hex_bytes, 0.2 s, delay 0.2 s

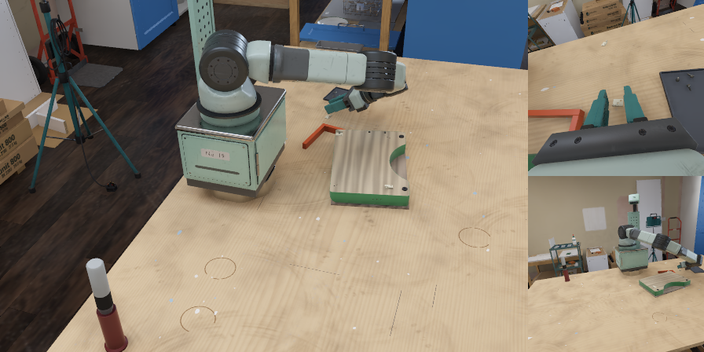R 173 947 1683, -78 52 35, 42 1 91, 29. Camera 1749, -3 58 81, 100 5 0

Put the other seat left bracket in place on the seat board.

8327F97F2812507829A59
